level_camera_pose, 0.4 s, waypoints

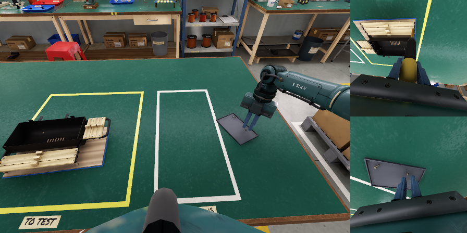R 286 497 442, -16 96 -21, 81 1 -59, 12. L -552 303 276, 6 89 45, -99 0 12, 35. Base. Camera 530, 0 71 71, 100 0 0
R571624360484596479581501441012 L362576319506589545401500512035 B500500500

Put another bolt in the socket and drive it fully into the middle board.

R571624360484596479581501442012 L362576319506590544401500513000
